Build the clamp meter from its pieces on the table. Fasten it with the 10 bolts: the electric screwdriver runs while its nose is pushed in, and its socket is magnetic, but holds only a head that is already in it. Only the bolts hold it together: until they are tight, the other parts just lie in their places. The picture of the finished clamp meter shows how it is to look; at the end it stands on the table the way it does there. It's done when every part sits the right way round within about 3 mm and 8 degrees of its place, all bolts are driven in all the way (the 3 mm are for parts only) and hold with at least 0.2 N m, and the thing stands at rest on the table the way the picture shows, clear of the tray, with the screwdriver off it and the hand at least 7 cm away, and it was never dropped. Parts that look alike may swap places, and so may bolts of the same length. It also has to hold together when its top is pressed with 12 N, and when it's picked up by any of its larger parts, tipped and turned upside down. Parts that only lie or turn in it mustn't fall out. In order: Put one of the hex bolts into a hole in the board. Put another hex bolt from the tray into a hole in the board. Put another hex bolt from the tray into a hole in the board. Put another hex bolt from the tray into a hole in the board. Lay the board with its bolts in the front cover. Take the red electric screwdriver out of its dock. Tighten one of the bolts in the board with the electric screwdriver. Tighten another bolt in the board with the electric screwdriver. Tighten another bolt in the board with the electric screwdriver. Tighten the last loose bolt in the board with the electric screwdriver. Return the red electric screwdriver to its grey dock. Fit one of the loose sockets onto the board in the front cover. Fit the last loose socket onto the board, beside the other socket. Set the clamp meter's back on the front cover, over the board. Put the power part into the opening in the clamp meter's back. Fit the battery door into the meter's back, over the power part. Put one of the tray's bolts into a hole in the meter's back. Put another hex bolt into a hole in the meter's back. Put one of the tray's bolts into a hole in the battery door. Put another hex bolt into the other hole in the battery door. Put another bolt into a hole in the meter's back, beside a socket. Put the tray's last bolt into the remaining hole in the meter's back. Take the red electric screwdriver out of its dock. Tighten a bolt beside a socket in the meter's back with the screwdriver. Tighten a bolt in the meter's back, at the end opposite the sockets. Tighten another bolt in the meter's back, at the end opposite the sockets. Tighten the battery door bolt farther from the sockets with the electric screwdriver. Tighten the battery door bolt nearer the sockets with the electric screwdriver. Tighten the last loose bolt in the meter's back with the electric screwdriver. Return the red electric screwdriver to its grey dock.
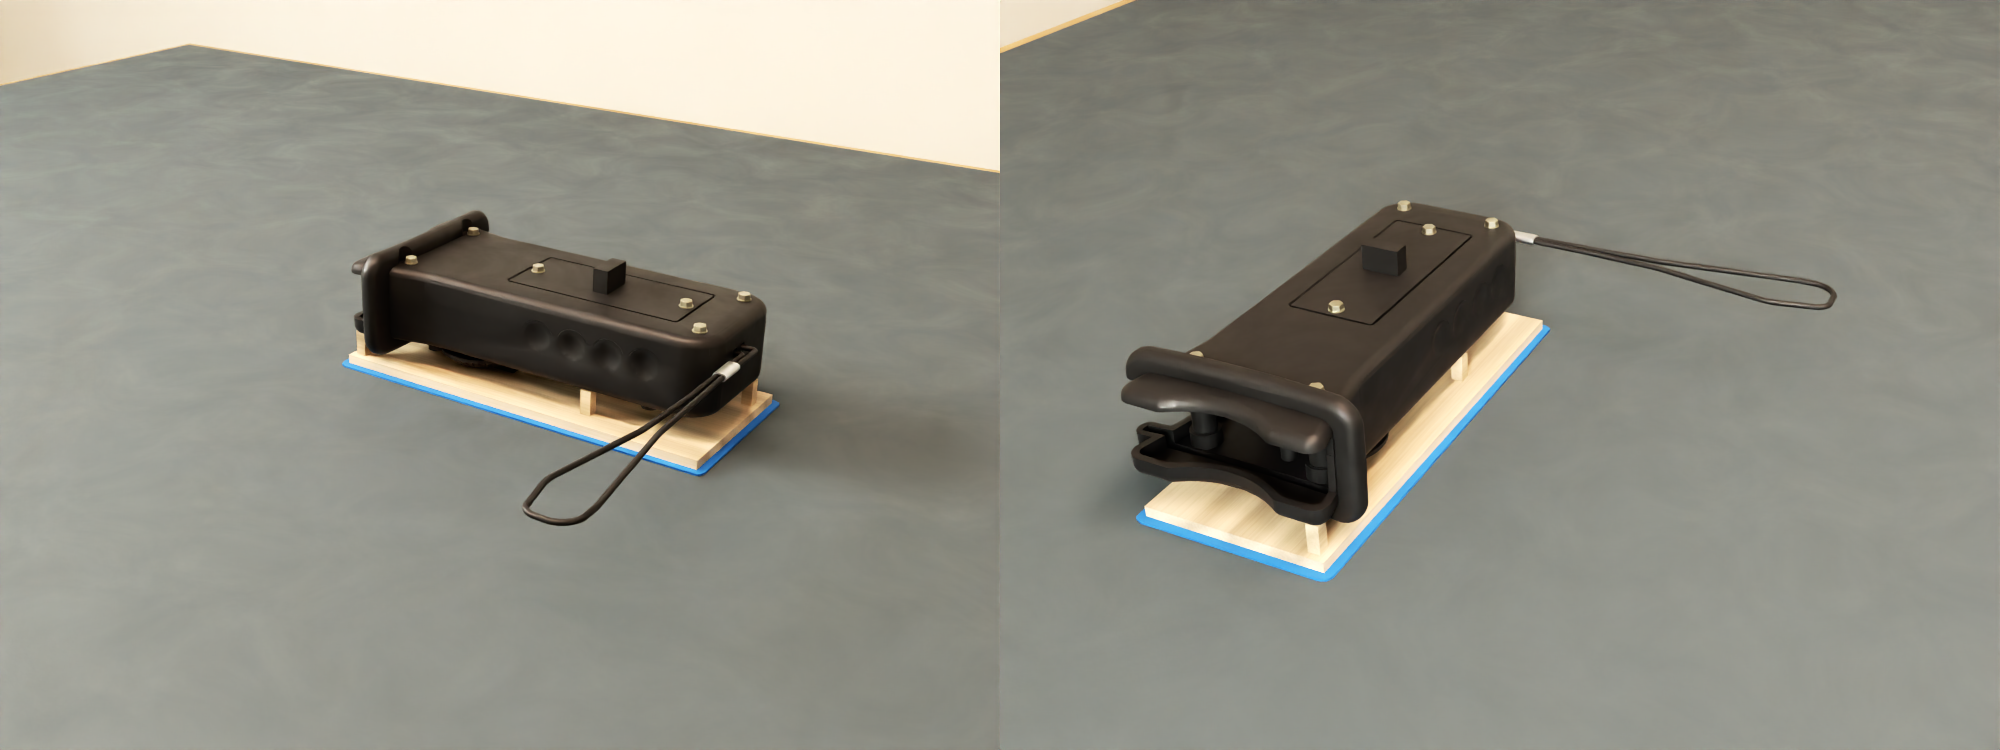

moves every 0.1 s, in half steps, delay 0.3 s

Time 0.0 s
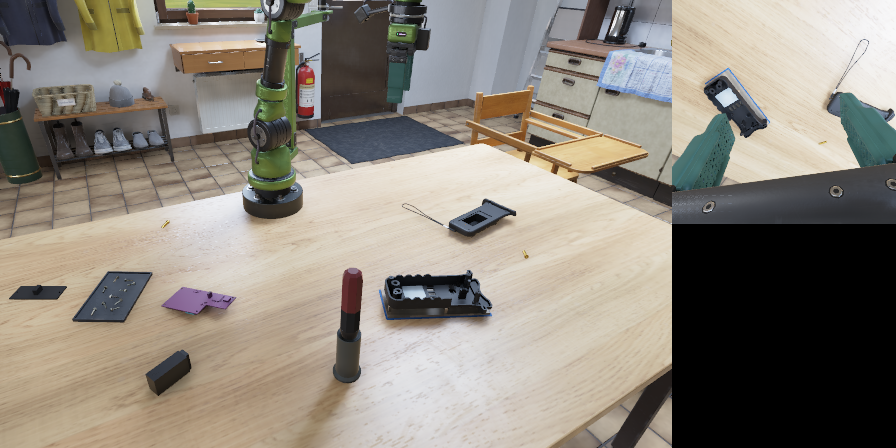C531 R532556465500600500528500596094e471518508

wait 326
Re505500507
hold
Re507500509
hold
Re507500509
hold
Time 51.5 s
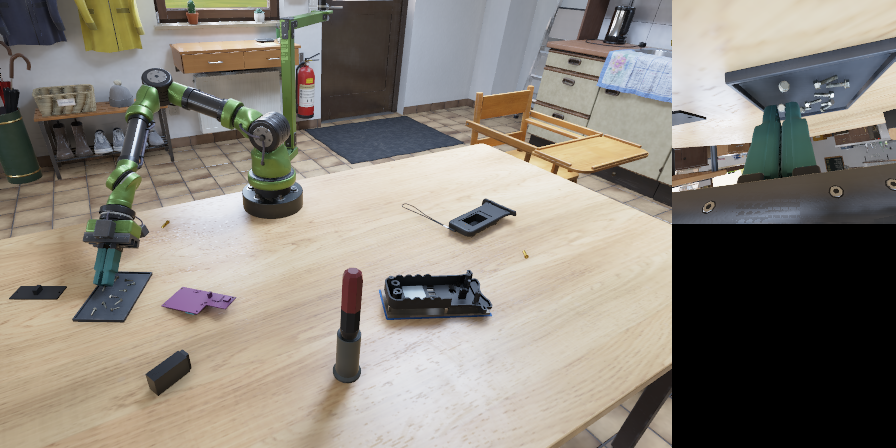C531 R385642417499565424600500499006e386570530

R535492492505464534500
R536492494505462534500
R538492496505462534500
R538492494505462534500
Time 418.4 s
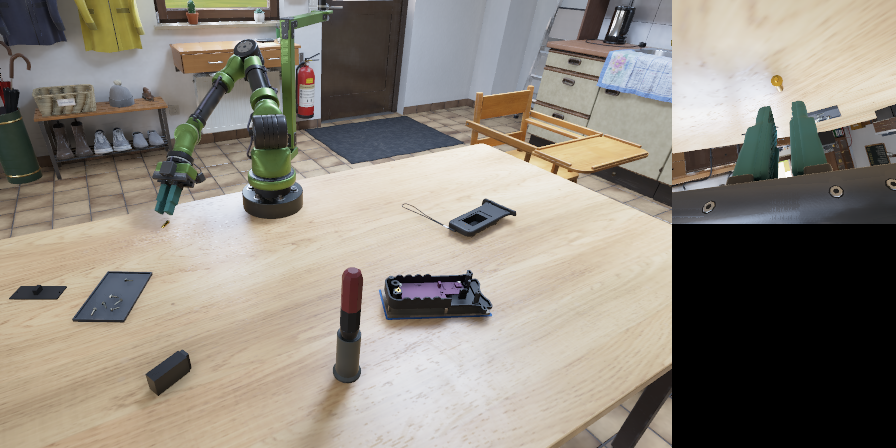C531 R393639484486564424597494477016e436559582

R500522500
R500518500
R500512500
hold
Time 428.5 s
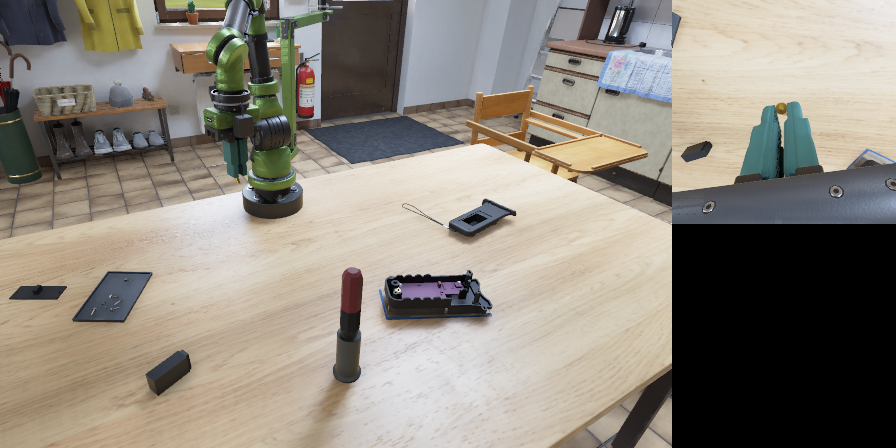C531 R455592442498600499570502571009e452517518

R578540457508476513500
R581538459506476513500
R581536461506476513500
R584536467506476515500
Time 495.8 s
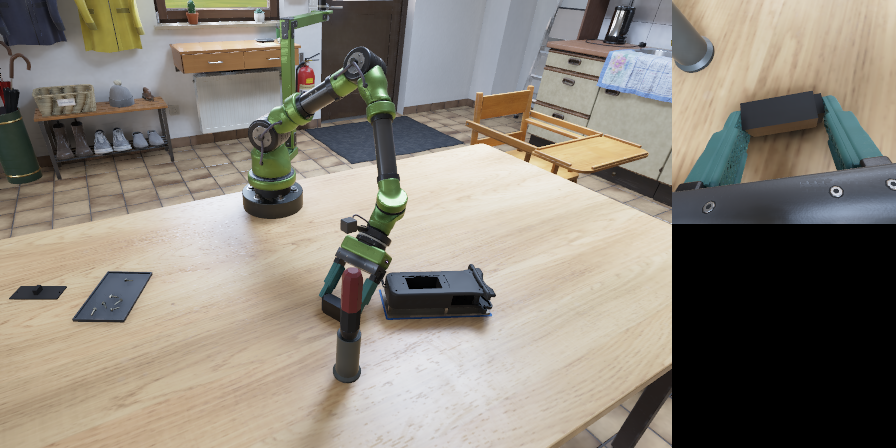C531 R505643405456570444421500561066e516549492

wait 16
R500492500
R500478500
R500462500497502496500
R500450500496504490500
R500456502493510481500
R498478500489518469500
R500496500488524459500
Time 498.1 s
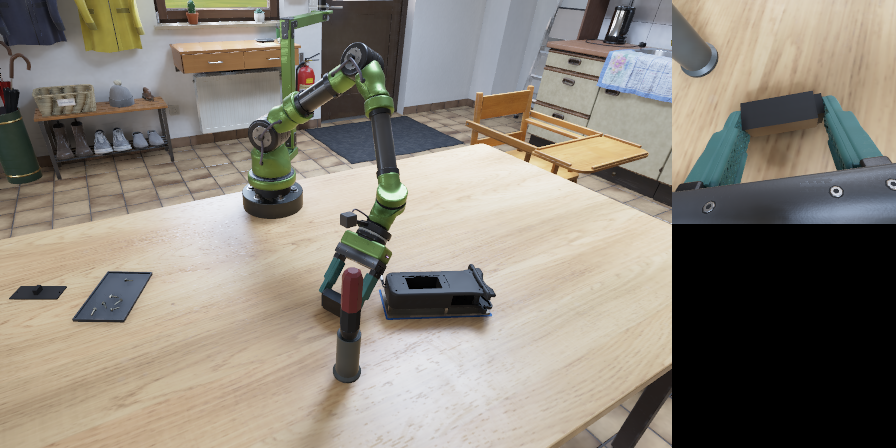C531 R505639405457571444421501562066e514546493

R500502500487526457500e489486506
R502502500487526457500
R502500500487526457500
R500500500487528457500
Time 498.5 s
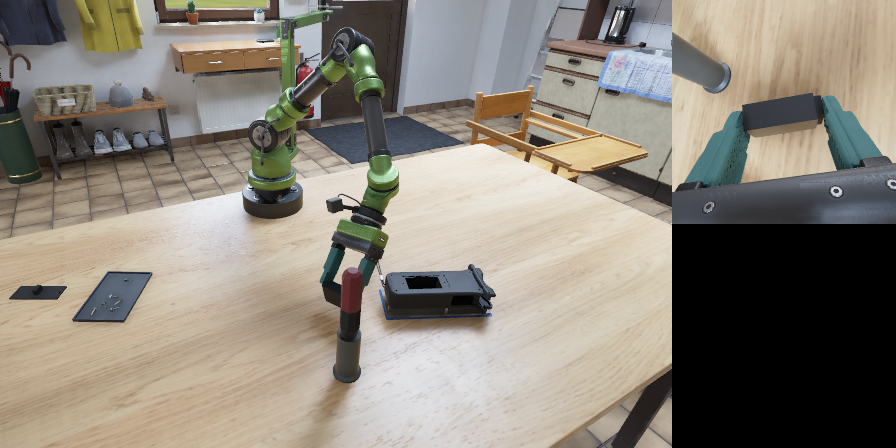C531 R505634405466576444432522570066e508539494

R500500500489528457500
R502502500489528457500
R500500500491528457500
R500500500491528457500
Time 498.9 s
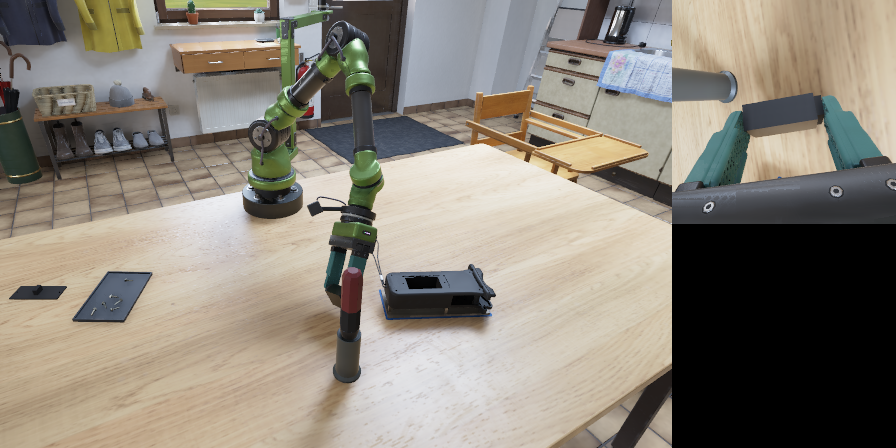C531 R505634405480579442460548578066e506536495

R500500500493528459500
R500500500495528458500
R498500500497530458500
R498498500497530458500
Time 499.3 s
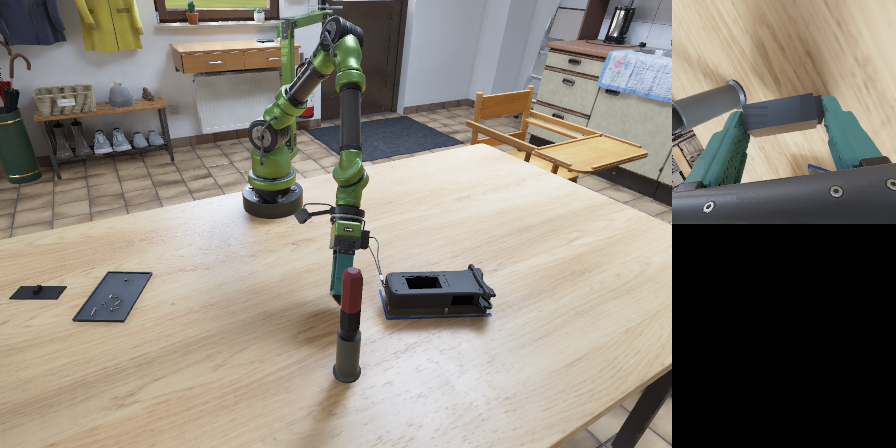C531 R505635405494579439496561579066e503534495

R498500500497530458500
R498500500499530458500
R498498500504530459500
R498498500504530459500
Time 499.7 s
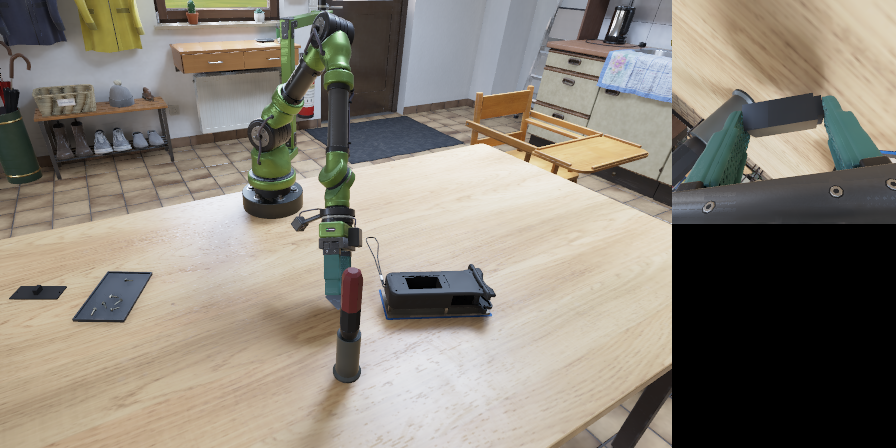C531 R505635405506577437533558574066e497531492

R498500500506530459500
R498500500506528459500
R498500500508528460500
R500502502508528462500
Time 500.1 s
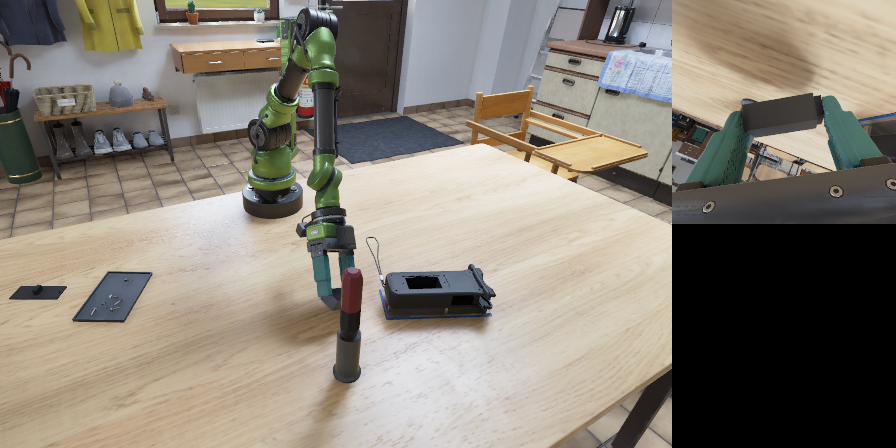C531 R504636405515575436566541563066e489529487

R500502500509524466500
R498510500508518472500
R498524500503510481500
R500532500501504492500
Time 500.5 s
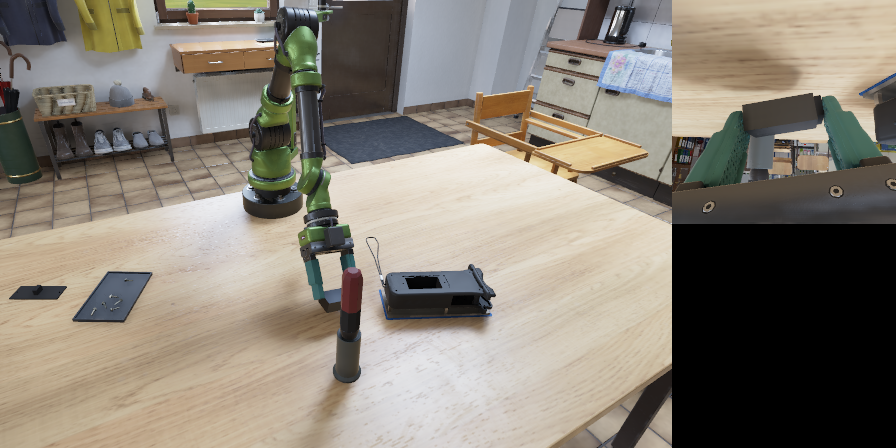C531 R504636405523573436587514547066e480528481

R498530500
R500522500
R500514500
R500506500
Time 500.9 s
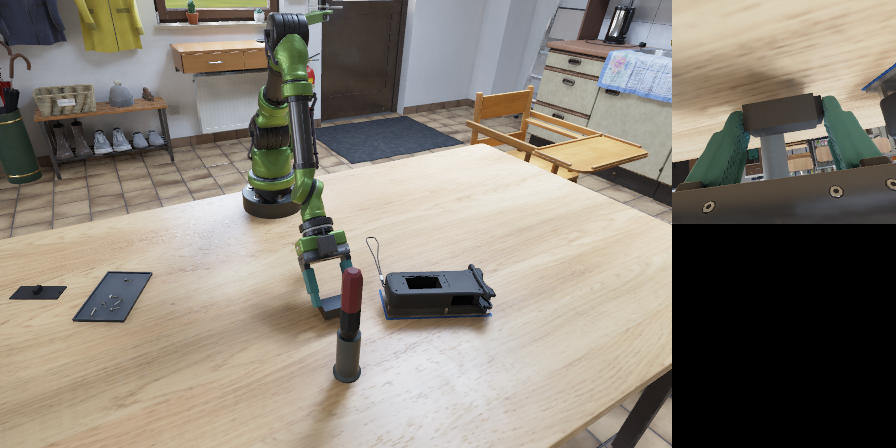C531 R504641405528572436592499539066e476531475

hold
hold
R500502500500500498500
hold
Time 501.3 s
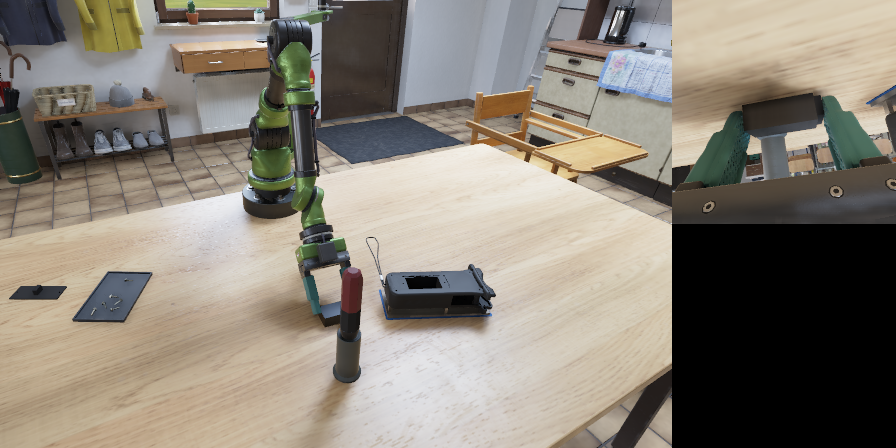C531 R504645405528571436592499539066e478533473

hold
hold
R500504498500500500518
hold
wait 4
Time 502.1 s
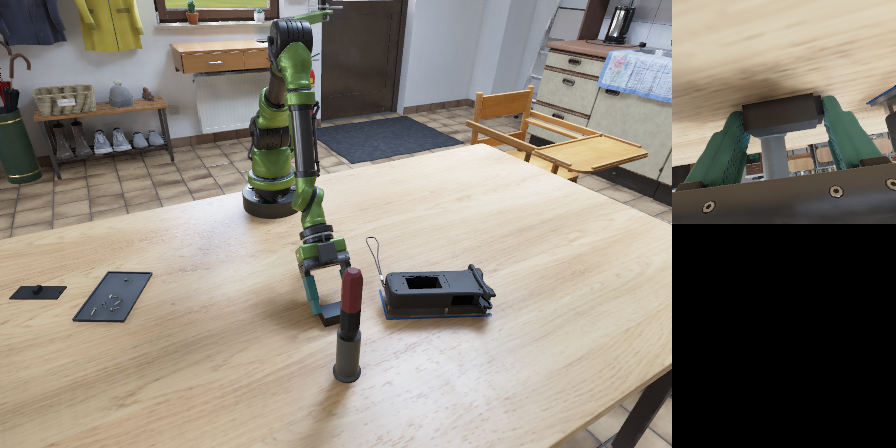C531 R504645405528571436592500539066e478533473

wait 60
R500498502
R497488507
R496478511
R494468511
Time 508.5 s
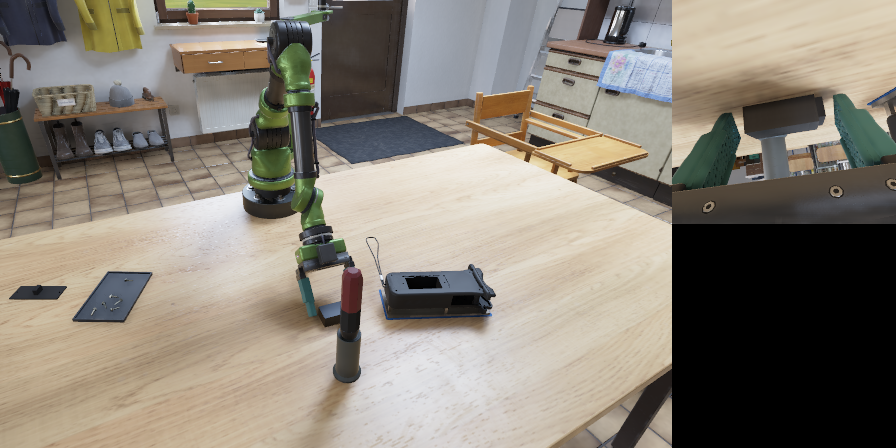C531 R504645405528571436592499539084e478533472

R495464509505500503481
R496472501514502514500
R499484494524502525500
R501494492535502531500
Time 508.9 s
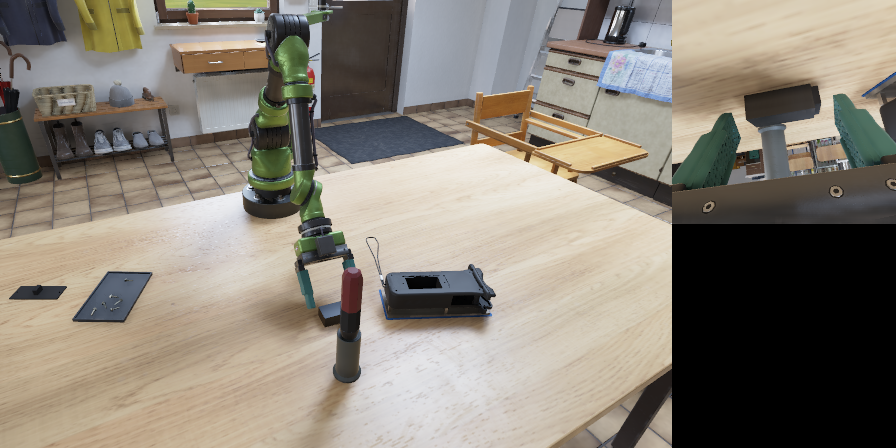C531 R503640407528571436592499539084e476530476

R500500490543504532500
R501502492551506526500
R501502496551506518500
R504500497548504509500
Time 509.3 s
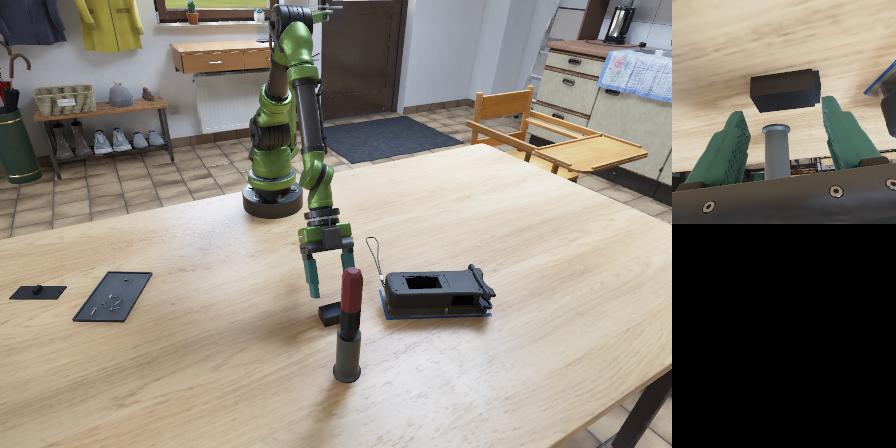C531 R503636406512587453592508539065e480528481

R506500497541504502500
R504500499532504499500
R502500502522502499500
hold
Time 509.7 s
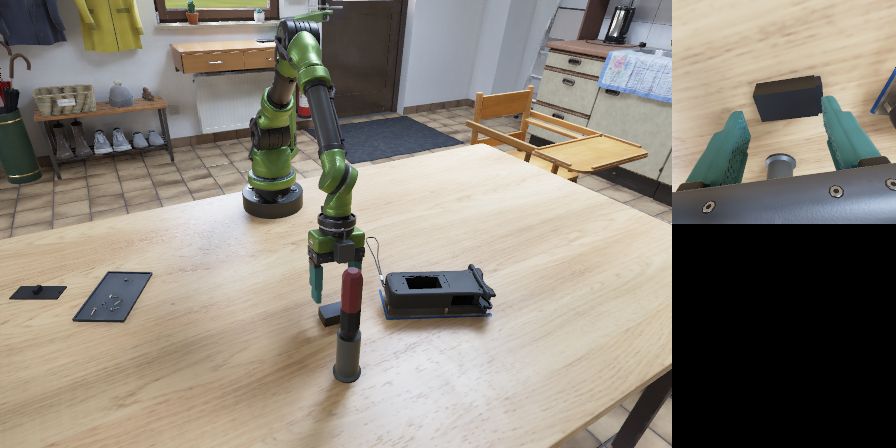C531 R503636404500599484592506539065e481534473

R500500500502500500500
hold
hold
hold
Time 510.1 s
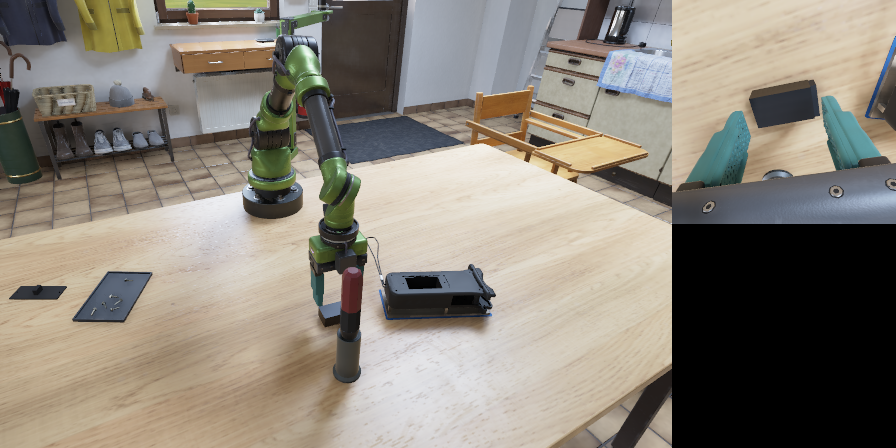C531 R504636404501600501593499538065e481539467

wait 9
R500502500
R501512496500498500500
R501524492500496500500
R501528494
R499526496
R500520498
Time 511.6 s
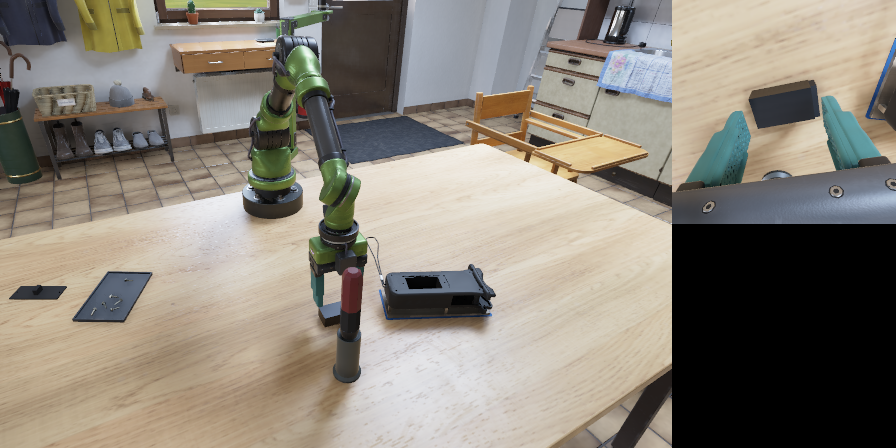C531 R504637404501600501592499538065e481539466

R498514500
hold
hold
R500502500500500500460
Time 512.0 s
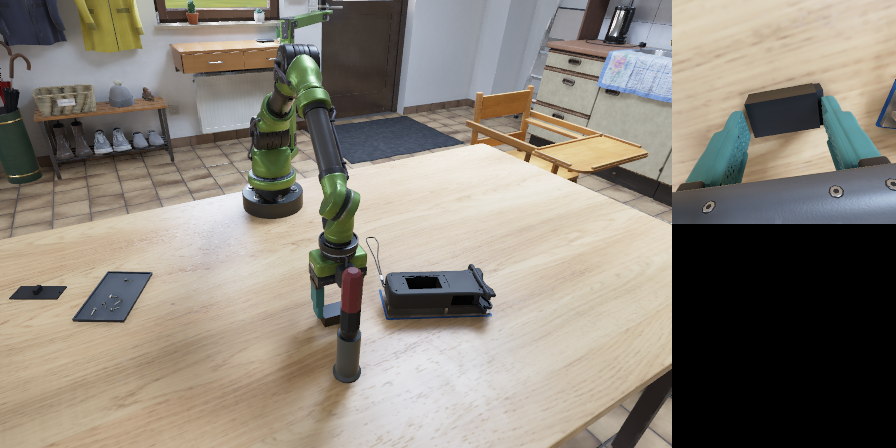C531 R504643403501600501592499539065e482542463

R500502500500500500460
R500502500500500502460
R500502500500500502460
R500502500500500500490
R500502500500500500490
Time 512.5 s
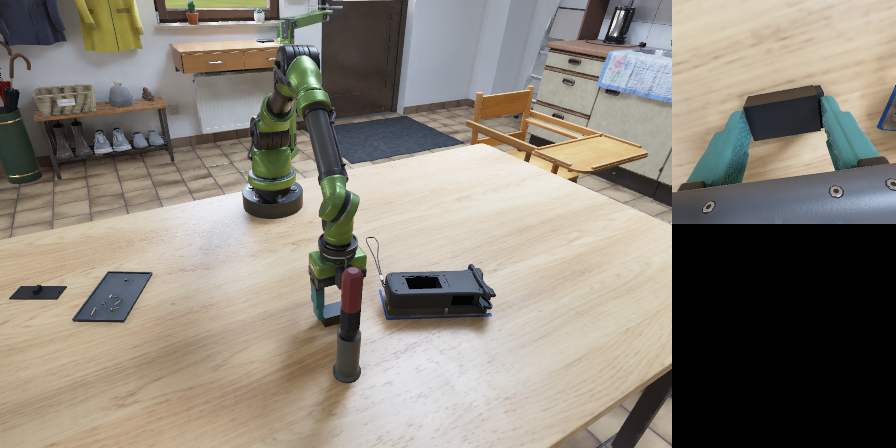C531 R504643403501600501592499539060e482542463

R500502500500500502490
hold
hold
hold
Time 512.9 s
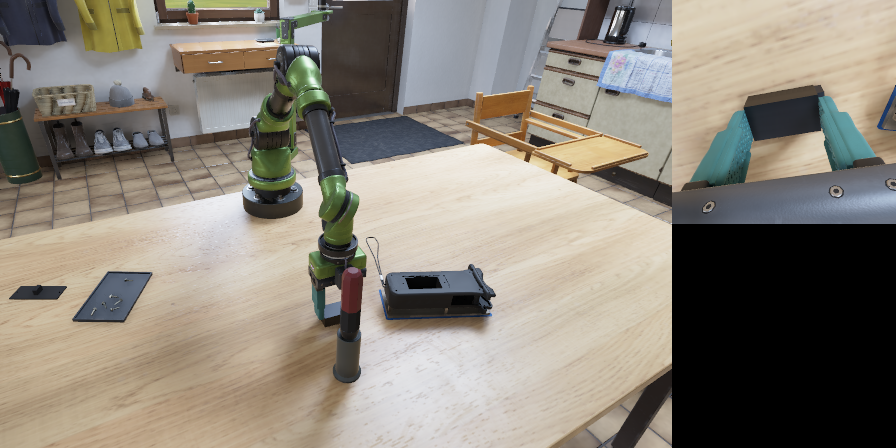C531 R504643403501600501592499539060e482542463

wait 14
R498496500
R498482500
R500464500500500500500
R506446501
R517440503500504500500
R544440507500510500500
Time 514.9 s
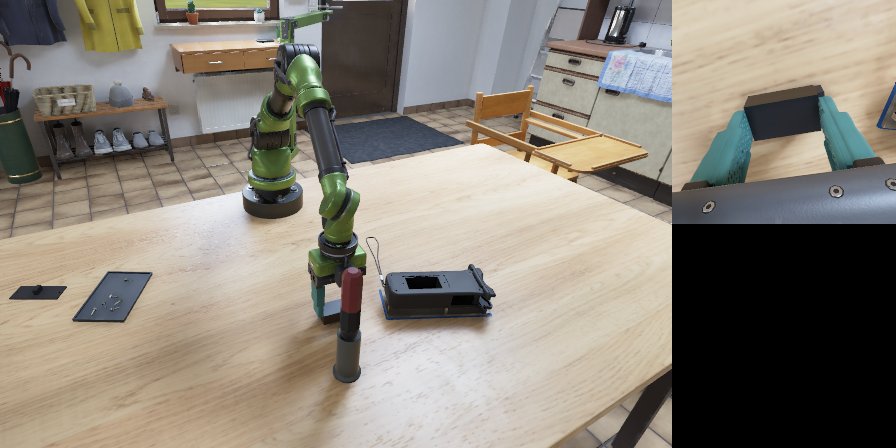C531 R504641403500600501592499539060e482542464

R567446514500514500500
R580452520500516500500
R585458523500518500500
R589464523500520500500
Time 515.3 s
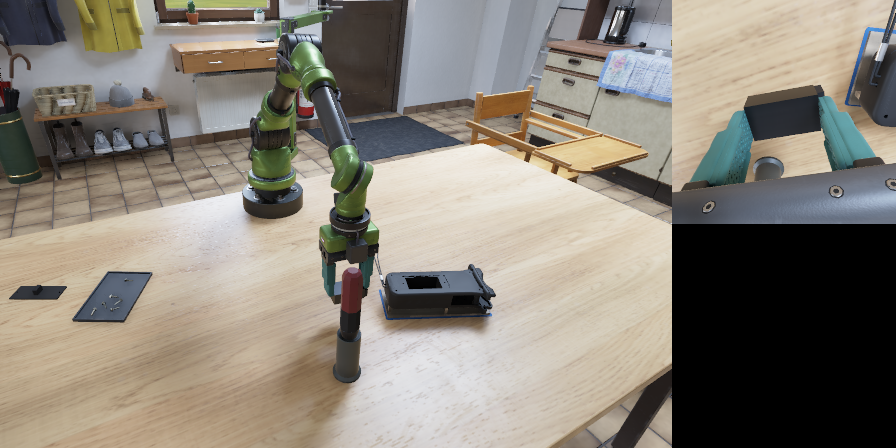C531 R513627405501600501594499533060e484538469

R591472522500520500500
R589484524500520498500
R579498524500518498500
R557514515502512500500
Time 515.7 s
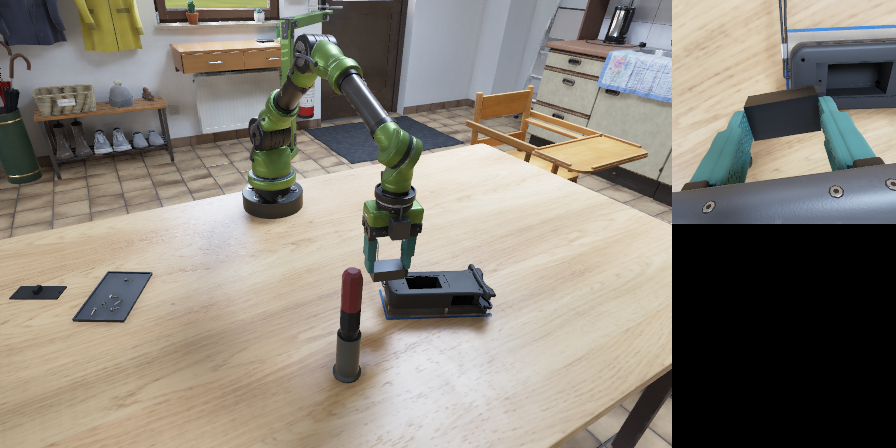C531 R532620410500600501598499519060e493540473

R536526509502508500500
R517532503
R504528499
R500516500
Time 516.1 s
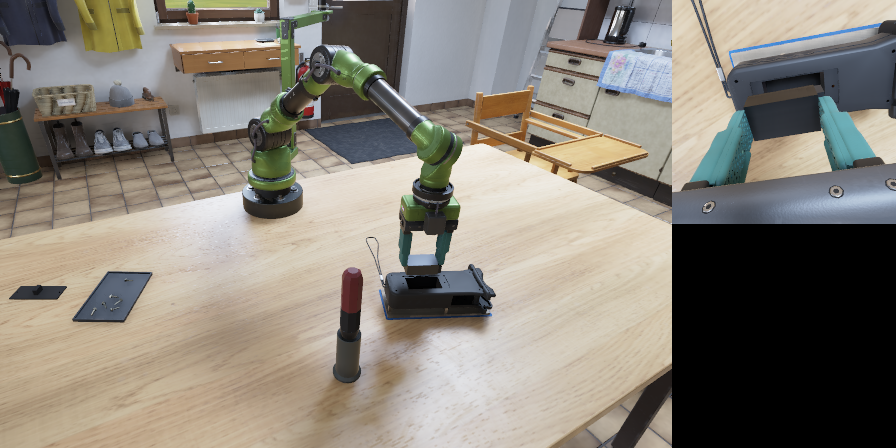C531 R545623414501600502600499508060e500545473

hold
hold
hold
hold
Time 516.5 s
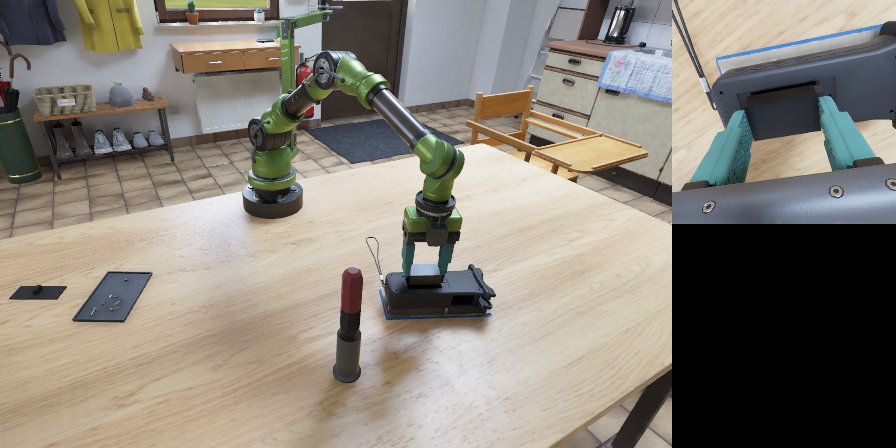C531 R546627414501600502600499508060e501546472

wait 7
R500500500496500499500
R502504500489500496500
R502504502487500494500
R501504504489500496500
R500502502491500497500
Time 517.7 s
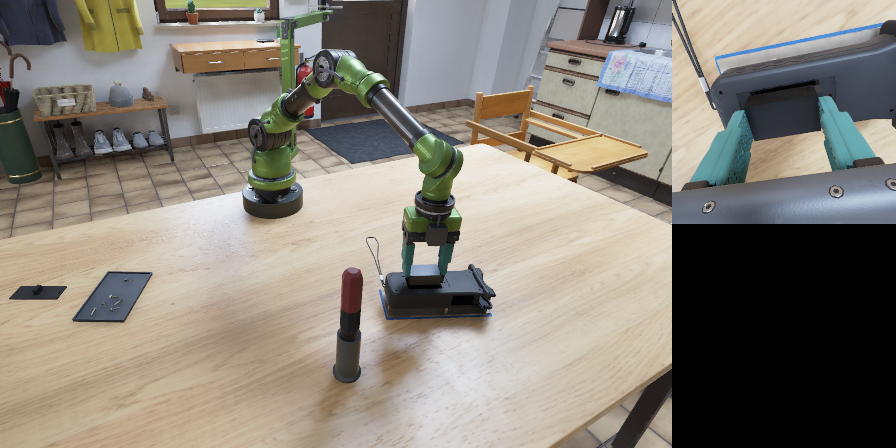C531 R546627414502600499600498508060e500545473

R500504500
hold
R498502502
hold
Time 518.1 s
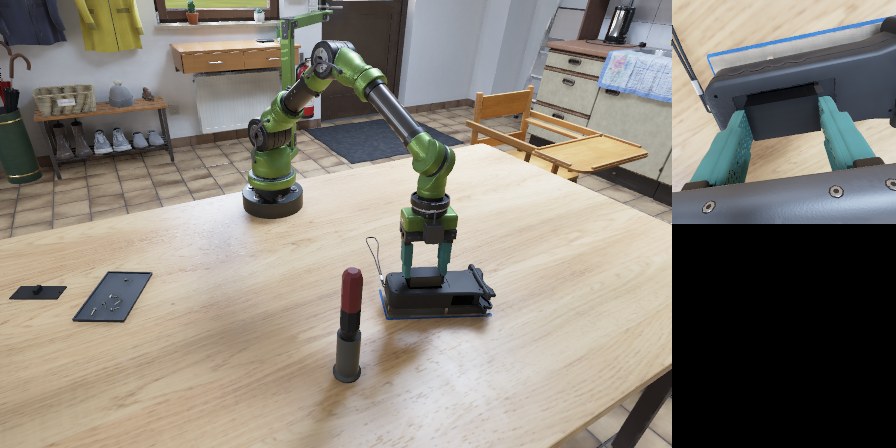C531 R546628414505600491600496508060e499542476

R498498502
R496498503
R498500500504500501500
R500502500509500503500
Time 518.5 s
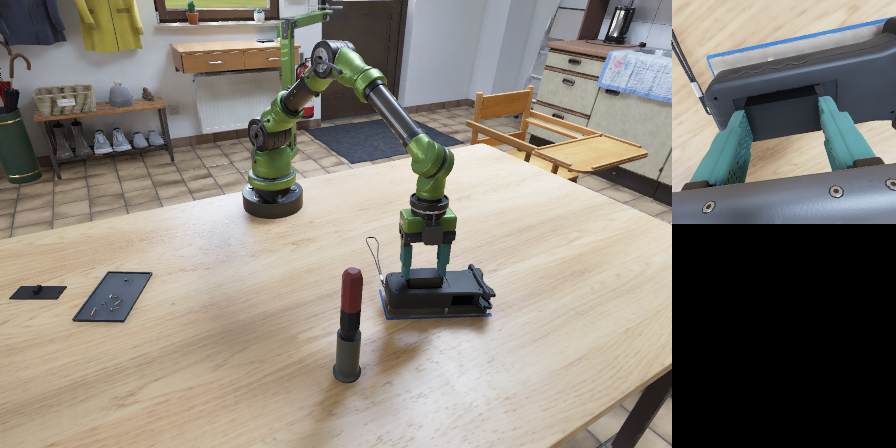C531 R546629414505600491600496508060e499542476

R502504498509500505500
R502506498509500505500
R502506498507500503500
R500506498
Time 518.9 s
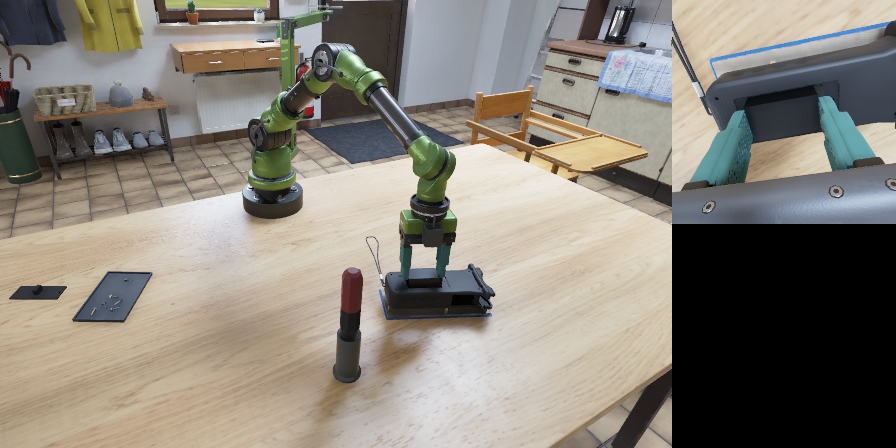C531 R546630415504600496600497508060e500543475

R502506498
R500506500
R500506500
R500508500
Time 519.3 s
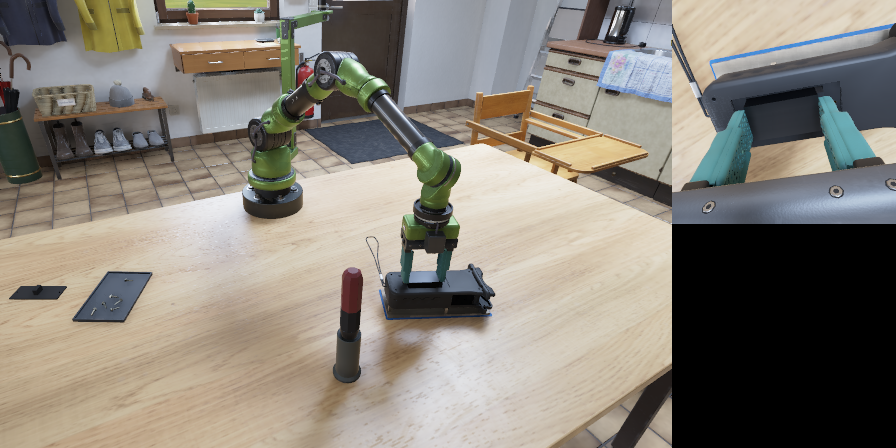C531 R546632414502600499600499508060e501546472

R500506500
R500504500
hold
hold
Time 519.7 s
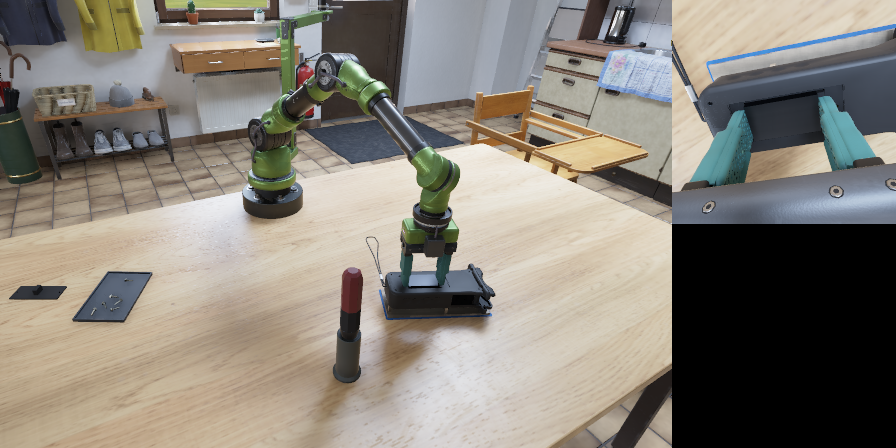C531 R546634414502600499600499508060e502547472

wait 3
R500502500502500500514
R500502500502500500504
hold
hold
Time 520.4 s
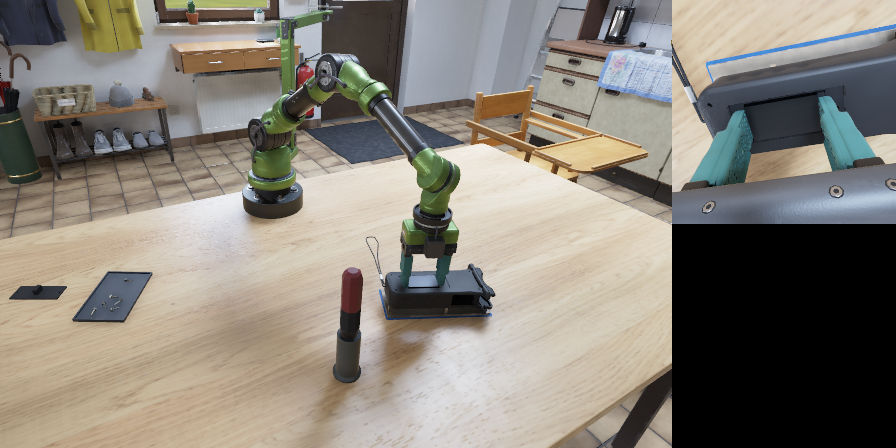C531 R546634414501600499600499508060e502547472

hold
hold
hold
hold
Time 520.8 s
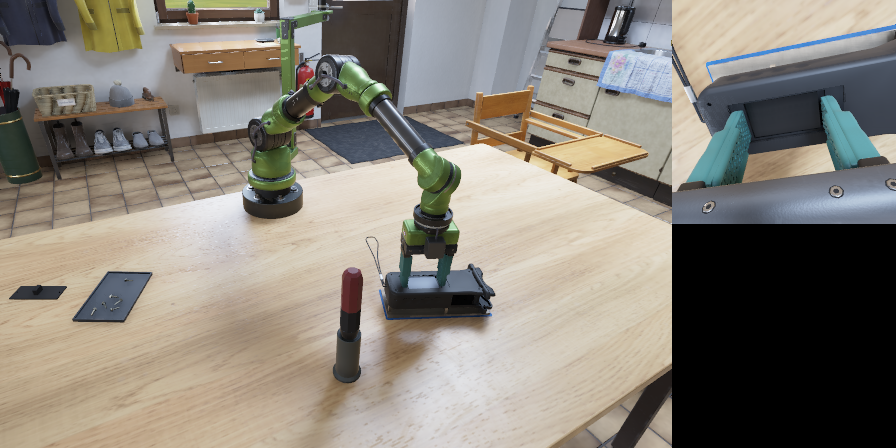C531 R546634414501600500600499508064e502548472

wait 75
R500494500
R498480500
R498474500
Re515498518
Re530506526
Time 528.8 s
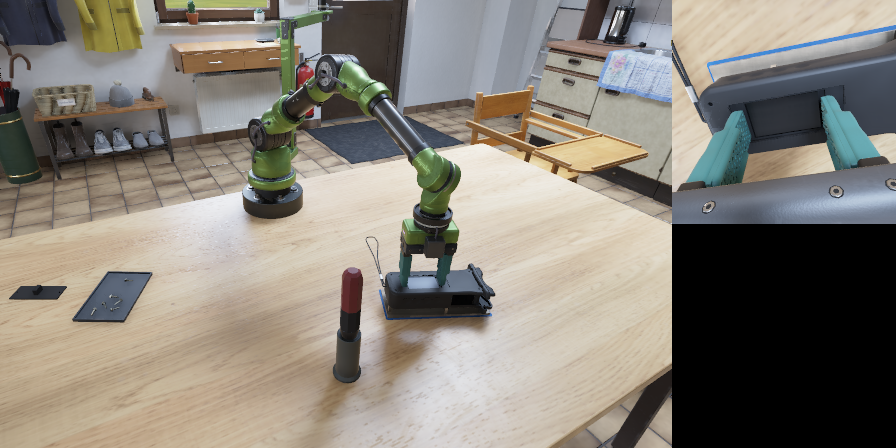C531 R546633414501600500600499508064e502548472

R502500500e530510524
Re528510522
Re530512522
Re530514522
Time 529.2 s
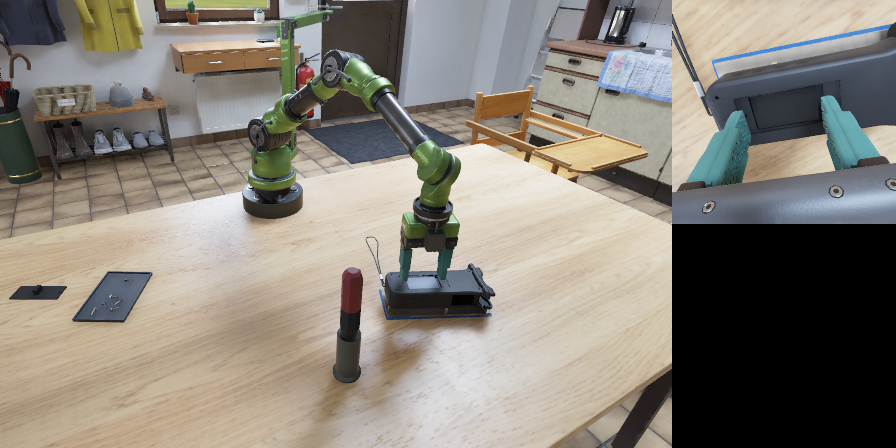C531 R546630414502600500600498508064e504547475

Re530516522
Re530518522
Re529522520
R494494501500500500468e519512519
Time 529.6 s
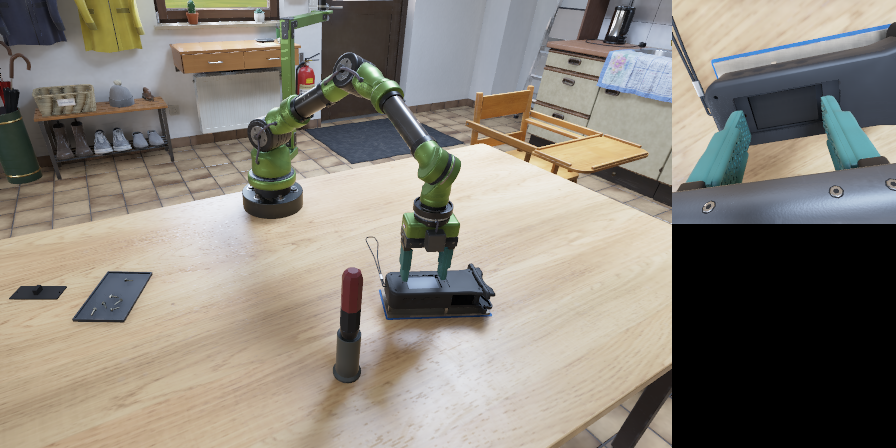C531 R546630414502600500600498508064e511550480

R475476506500498500500
R451460510
R429456511500496500500
R413460514500494502500
